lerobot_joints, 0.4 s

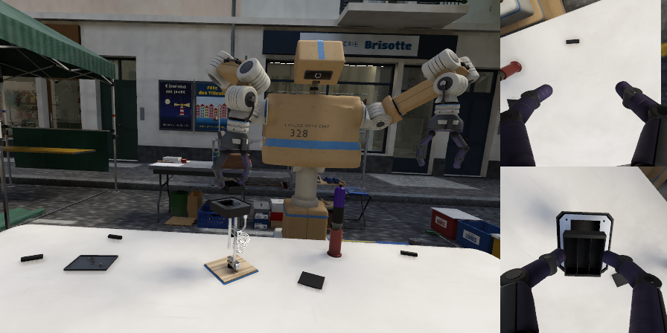R joints 118 20 -130 76 -75 32 10, 453 -300 258, -8 -9 -99, -63 78 -3, 41, tips 0 -29 146, 0 29 146. L joints 136 46 -120 112 -84 29 45, 352 341 333, 0 0 -100, 26 97 0, 77, tips 0 47 146, 0 -46 146. Torso joints 538. Base. Camera 1158 -224 409, -99 -3 -14, -4 100 4
{"right_j1.pos": 118.0, "right_j2.pos": 19.5, "right_j3.pos": -129.8, "right_j4.pos": 75.9, "right_j5.pos": -75.1, "right_j6.pos": 31.7, "right_j7.pos": 10.4, "right_grip.pos": 33, "right_thumb_x.pos": 0.0, "right_thumb_y.pos": -29.2, "right_thumb_z.pos": 145.7, "right_index_x.pos": 0.0, "right_index_y.pos": 28.9, "right_index_z.pos": 146.2, "left_j1.pos": 136.3, "left_j2.pos": 46.3, "left_j3.pos": -120.2, "left_j4.pos": 112.5, "left_j5.pos": -83.5, "left_j6.pos": 29.3, "left_j7.pos": 44.5, "left_grip.pos": 61, "left_thumb_x.pos": 0.0, "left_thumb_y.pos": 47.2, "left_thumb_z.pos": 146.1, "left_index_x.pos": 0.0, "left_index_y.pos": -46.1, "left_index_z.pos": 146.4, "t1.pos": 537.8, "forward.pos": 0.0, "left.pos": 0.0, "turn_left.pos": 0.0}

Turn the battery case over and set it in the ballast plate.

{"right_j1.pos": 117.1, "right_j2.pos": 21.1, "right_j3.pos": -128.6, "right_j4.pos": 82.6, "right_j5.pos": -74.1, "right_j6.pos": 24.7, "right_j7.pos": 15.7, "right_grip.pos": 21, "right_thumb_x.pos": 0.0, "right_thumb_y.pos": -8.9, "right_thumb_z.pos": 139.5, "right_index_x.pos": 0.0, "right_index_y.pos": 0.3, "right_index_z.pos": 136.8, "left_j1.pos": 136.3, "left_j2.pos": 46.3, "left_j3.pos": -120.2, "left_j4.pos": 112.5, "left_j5.pos": -83.5, "left_j6.pos": 29.3, "left_j7.pos": 44.5, "left_grip.pos": 61, "left_thumb_x.pos": 0.0, "left_thumb_y.pos": 47.6, "left_thumb_z.pos": 146.0, "left_index_x.pos": 0.0, "left_index_y.pos": -47.0, "left_index_z.pos": 146.3, "t1.pos": 537.8, "forward.pos": 0.0, "left.pos": 0.0, "turn_left.pos": 0.0}
